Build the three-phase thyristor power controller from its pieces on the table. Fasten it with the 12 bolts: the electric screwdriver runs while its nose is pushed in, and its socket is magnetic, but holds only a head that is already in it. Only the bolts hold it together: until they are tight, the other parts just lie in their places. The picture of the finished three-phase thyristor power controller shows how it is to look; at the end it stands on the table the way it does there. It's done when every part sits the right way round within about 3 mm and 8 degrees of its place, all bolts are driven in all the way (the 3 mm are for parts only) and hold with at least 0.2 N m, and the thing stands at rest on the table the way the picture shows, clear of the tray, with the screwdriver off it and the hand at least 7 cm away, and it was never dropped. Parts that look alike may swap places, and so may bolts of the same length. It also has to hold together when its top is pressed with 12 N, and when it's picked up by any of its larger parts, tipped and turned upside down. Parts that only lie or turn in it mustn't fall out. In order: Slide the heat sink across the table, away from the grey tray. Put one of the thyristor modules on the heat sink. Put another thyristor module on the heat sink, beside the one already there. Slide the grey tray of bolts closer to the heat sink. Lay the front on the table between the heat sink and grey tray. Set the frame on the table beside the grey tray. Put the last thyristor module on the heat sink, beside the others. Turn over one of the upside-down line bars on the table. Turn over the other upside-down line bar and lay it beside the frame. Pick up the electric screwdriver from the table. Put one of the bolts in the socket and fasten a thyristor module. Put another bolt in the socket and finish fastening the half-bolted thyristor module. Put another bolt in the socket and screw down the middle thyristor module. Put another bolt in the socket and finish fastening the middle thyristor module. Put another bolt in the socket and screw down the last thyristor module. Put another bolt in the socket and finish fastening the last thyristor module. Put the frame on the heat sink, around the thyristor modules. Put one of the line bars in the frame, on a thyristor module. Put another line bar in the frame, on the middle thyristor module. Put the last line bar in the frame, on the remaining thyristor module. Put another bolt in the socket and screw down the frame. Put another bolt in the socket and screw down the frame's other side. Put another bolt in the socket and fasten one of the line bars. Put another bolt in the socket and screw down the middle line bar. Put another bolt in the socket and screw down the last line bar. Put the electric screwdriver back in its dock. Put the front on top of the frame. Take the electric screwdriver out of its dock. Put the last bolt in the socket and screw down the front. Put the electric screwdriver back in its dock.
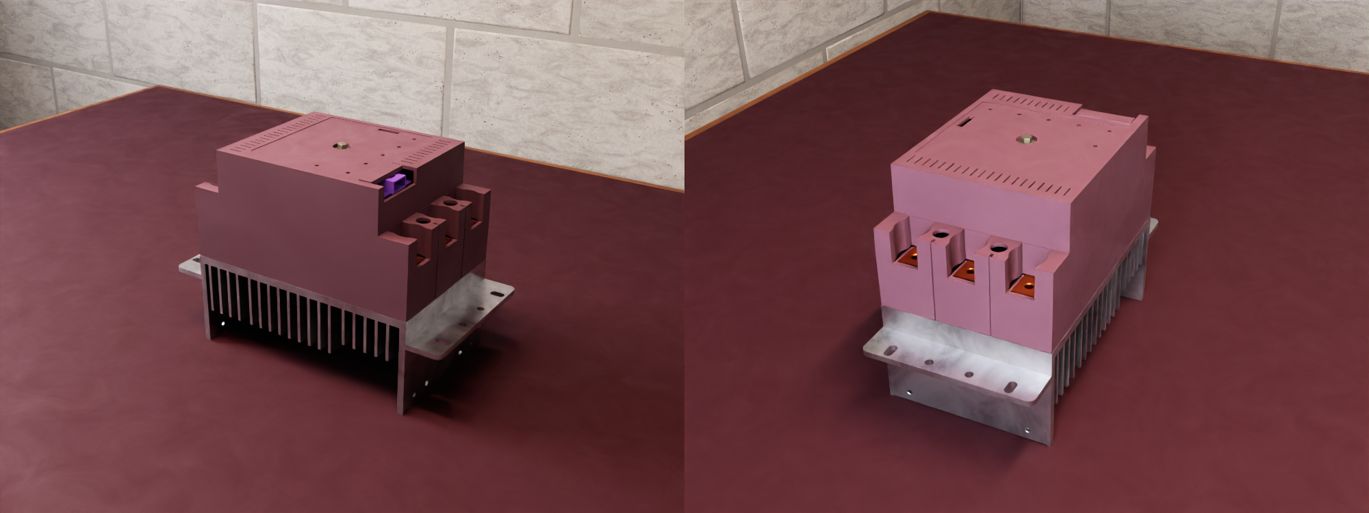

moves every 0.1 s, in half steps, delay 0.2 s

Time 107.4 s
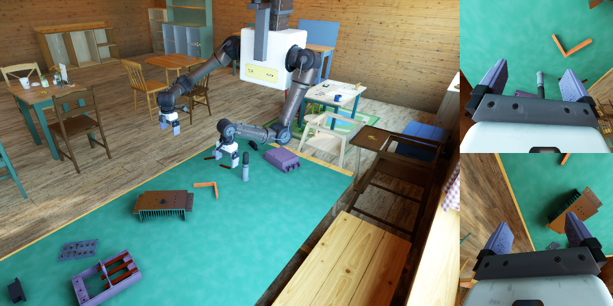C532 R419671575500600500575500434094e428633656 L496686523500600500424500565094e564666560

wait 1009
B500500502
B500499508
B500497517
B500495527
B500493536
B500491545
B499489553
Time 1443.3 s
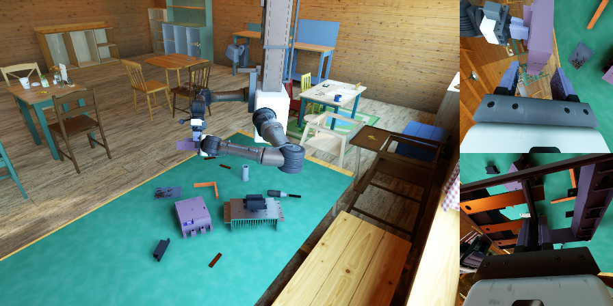C532 R455682568496585447516552584012e455659673 L465667531465548581495585447058e560648474

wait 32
R501490506
R501474514
R501456524
R502438535
R502430541
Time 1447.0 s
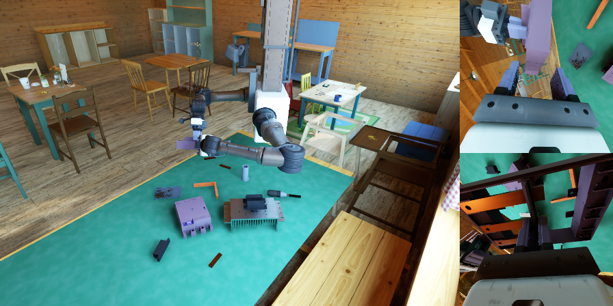C532 R456680569497585447516552584012e455658674 L465667531465548581495585447058e560648474

R503428544e501460537
R503448544500496503500 Le500502500
R500480544505488507500
R497524539512480510500
R489572538518472513500
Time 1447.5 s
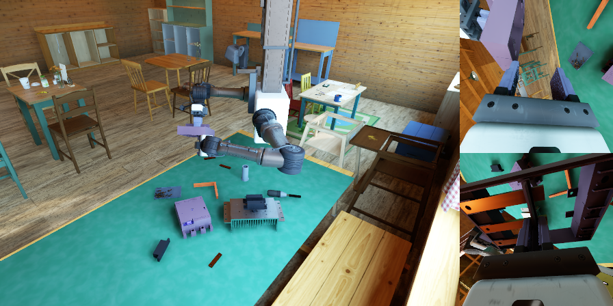C532 R456664580496585448515552584012e455649682 L465667531465548581495585447058e560649474

R489592538521468515500
R489600538521466515500
R491598536523464514500
R491600536522464511500e501532514
R489596535521464509500 Le500500500
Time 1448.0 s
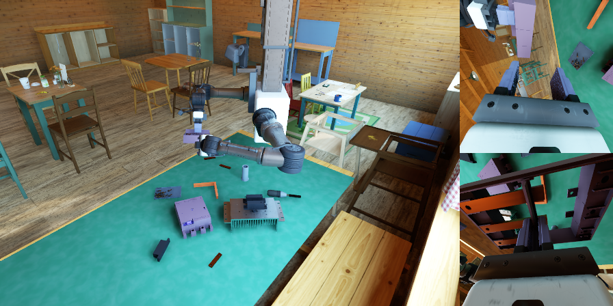C532 R455682590497592461487538592012e455656688 L465667531465548581495585447058e560648474

R489598535521464509500 L500500500
R489600535522464508500
R490596534521462507500e504526501
R490596534520462504500 Le500500500
R490592534520462504500e504528495
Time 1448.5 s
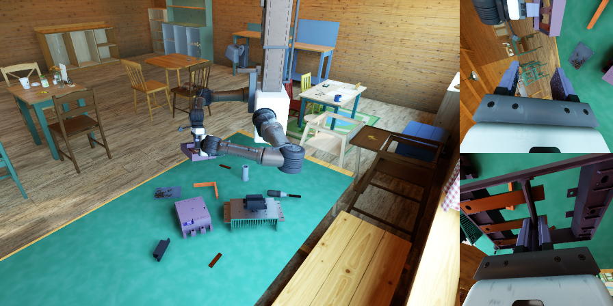C532 R452709600499598480454517587012e455665691 L465667531465548581495585447058e560648474

R493592533520466501500 Le498510499
R491580526516472500500
R493574518510482500500
R495552509504492501500
R499532504
